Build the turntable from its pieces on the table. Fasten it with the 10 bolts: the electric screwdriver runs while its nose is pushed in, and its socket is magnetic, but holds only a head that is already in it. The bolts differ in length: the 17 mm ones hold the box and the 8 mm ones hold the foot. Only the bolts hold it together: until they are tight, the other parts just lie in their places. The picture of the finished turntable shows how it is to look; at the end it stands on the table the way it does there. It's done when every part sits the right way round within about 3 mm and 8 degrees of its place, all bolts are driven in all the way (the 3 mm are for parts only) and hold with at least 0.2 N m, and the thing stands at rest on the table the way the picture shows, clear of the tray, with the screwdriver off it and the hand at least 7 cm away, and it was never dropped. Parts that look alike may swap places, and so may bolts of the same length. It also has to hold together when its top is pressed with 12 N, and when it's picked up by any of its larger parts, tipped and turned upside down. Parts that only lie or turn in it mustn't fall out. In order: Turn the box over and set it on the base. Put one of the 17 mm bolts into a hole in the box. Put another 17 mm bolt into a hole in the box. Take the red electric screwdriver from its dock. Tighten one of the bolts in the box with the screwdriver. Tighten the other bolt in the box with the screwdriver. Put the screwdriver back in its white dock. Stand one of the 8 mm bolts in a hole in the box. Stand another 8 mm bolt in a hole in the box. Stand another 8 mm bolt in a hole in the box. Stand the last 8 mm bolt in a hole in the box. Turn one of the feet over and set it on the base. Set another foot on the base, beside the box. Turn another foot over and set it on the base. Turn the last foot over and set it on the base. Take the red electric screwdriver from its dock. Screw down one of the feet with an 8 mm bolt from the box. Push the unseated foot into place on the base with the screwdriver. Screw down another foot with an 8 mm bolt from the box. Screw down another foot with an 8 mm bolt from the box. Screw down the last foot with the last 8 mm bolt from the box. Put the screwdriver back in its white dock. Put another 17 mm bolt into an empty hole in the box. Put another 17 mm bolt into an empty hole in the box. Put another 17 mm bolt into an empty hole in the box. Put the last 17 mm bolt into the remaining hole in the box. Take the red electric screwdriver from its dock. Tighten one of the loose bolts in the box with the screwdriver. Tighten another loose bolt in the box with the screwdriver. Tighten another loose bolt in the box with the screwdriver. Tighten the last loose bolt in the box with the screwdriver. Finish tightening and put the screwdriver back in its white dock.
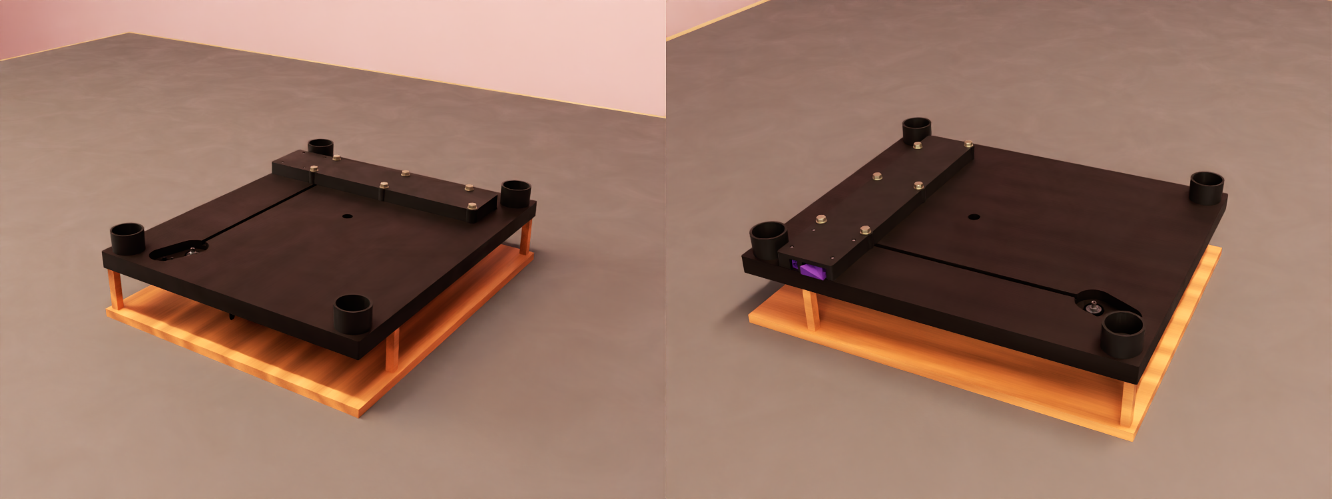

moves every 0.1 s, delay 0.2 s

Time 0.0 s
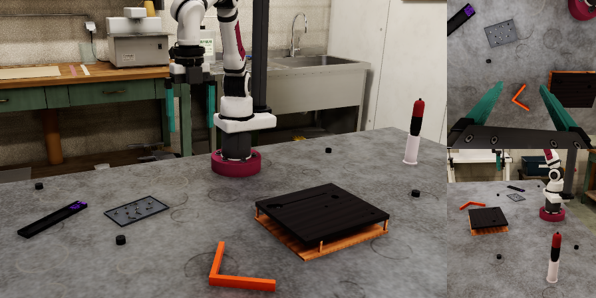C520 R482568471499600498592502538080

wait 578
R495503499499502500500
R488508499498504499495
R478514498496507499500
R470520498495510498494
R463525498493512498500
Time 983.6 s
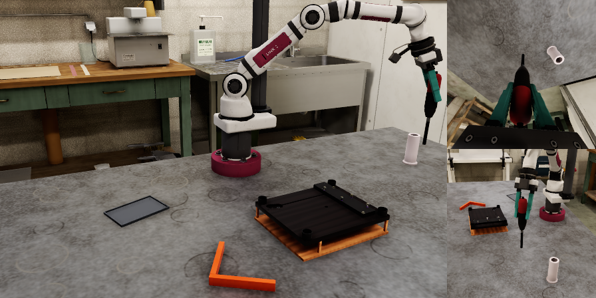C520 R659568544538592492517501598034

R475502455500509501500
R474502456500509500500
R471503457499510500500
R469503459499510501500
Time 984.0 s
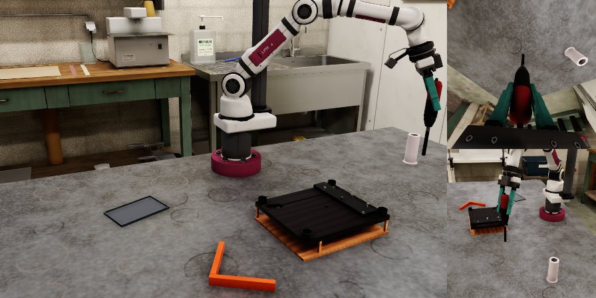C520 R649570524537592487530501595034

R468502460500509501500
R466502461500509501500
R465502462500510501500
R464502463499510501500
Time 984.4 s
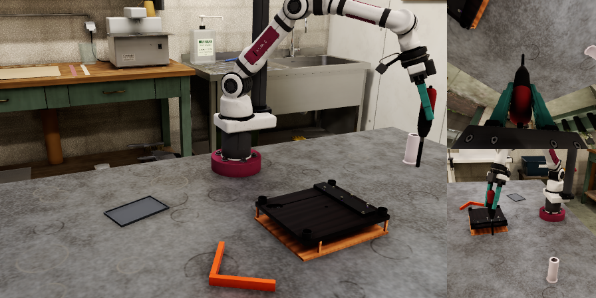C520 R636571505535592482543501590034

R462503465499510501500
R461503467500510501500
R460504468500510501500
R458504470500510501500
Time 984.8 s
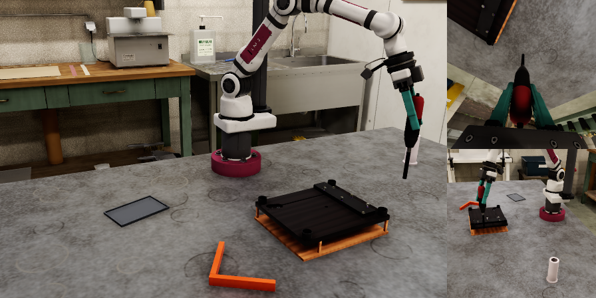C520 R619573489531592477556502583034

R457503472500509501500
R462504477500508501500
R470505483500507500500
R480505489499505501500
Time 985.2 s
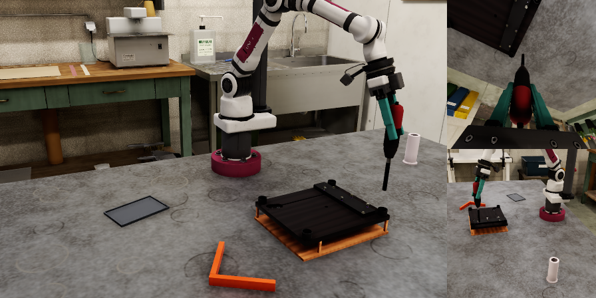C520 R601575475528592473567501574034

R490505495499503501500
R497503498
R499501500
hold
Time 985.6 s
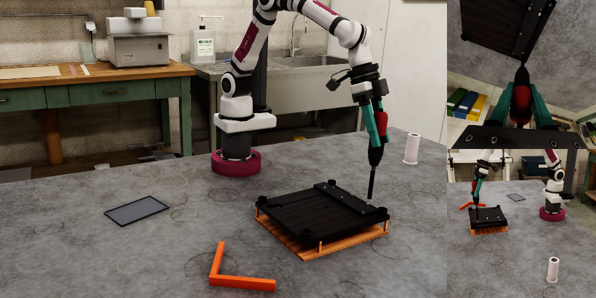C520 R592577470525592470573502568034

hold
hold
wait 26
R500501500
R500504500501500500500
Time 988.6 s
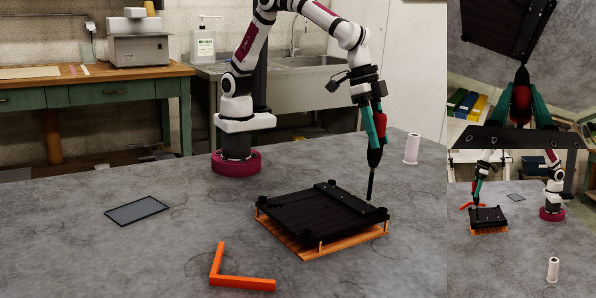C520 R591578470525592470573502568034

R500505500
R500503500
hold
hold
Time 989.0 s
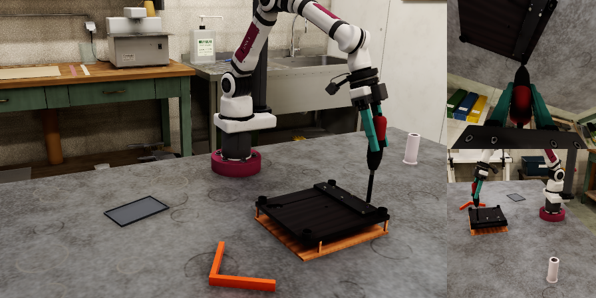C520 R591580470525592471573502568034

R500499500
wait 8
R500500500
R500501500
R500502500
R500502500
R500502500
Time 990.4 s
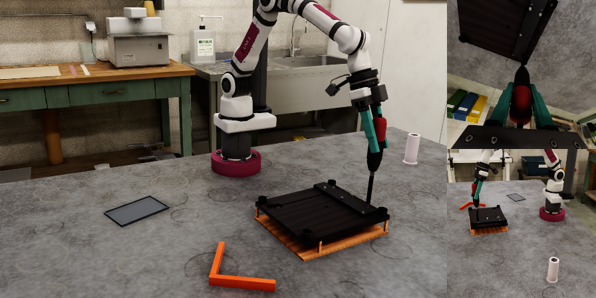C520 R591580470525592471573502568034

R500501500
R500502500
R500503500
R500503500
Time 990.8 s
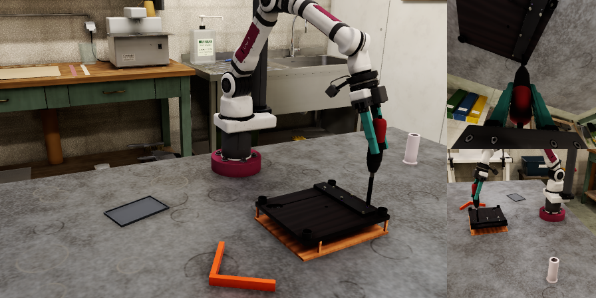C520 R592581470525592471573502568034

R500503500
R500504500
hold
hold
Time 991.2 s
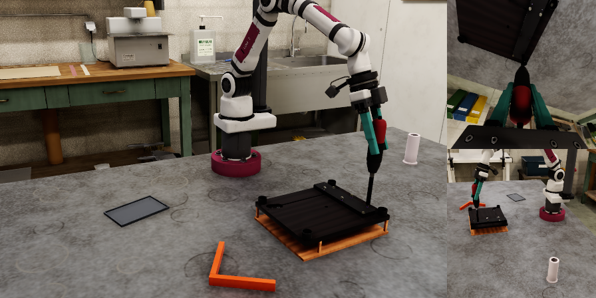C520 R592581470525592471573501568034

R500504500
hold
hold
hold
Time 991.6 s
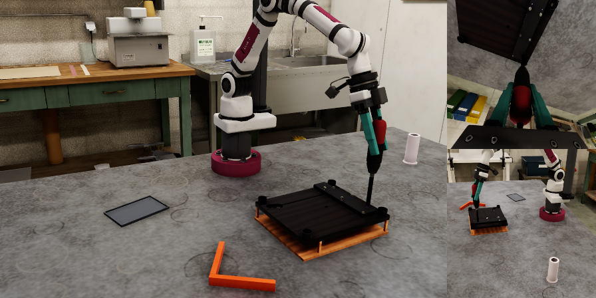C520 R592582470525592471573502568034

hold
hold
hold
hold
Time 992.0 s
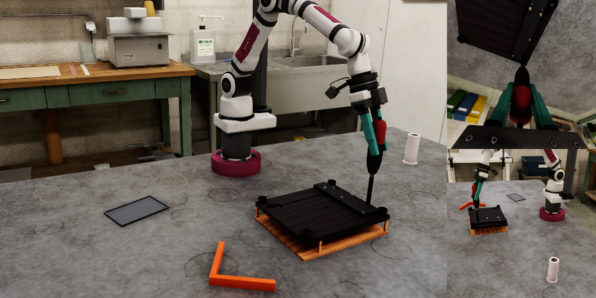C520 R592582470525592471573502568034

hold
hold
R500504500
hold
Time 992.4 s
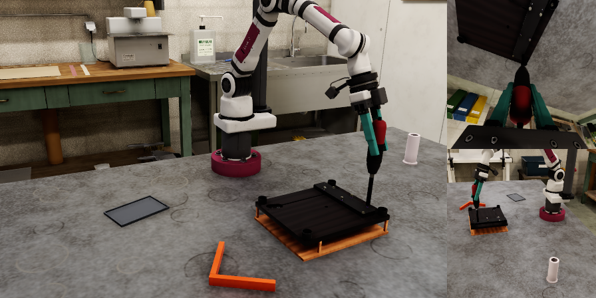C520 R592582470525592471573502568034

hold
hold
hold
hold
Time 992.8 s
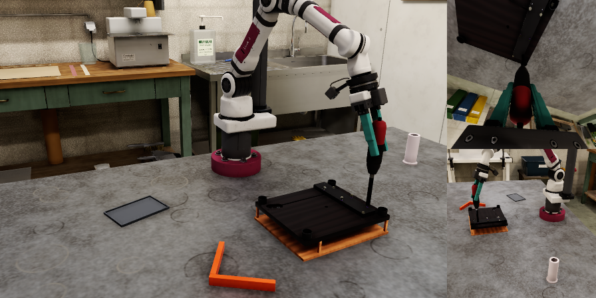C520 R592582470525592471573502568034

hold
R500504500
hold
hold
